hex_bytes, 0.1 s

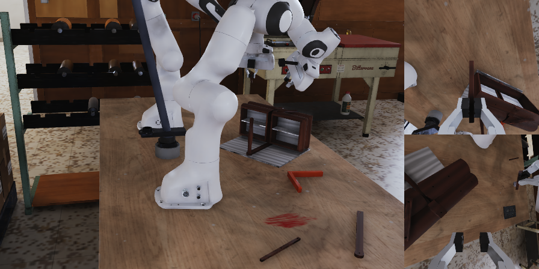R 384 404 1808, -52 78 34, -11 -46 88, 23. L 242 412 1954, -1 100 4, 97 2 -23, 6. Camera 674, 1 34 94, 100 -3 0

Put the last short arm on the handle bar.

8008CE85A6E19047C1B6479783275076A7CB8E4FFF
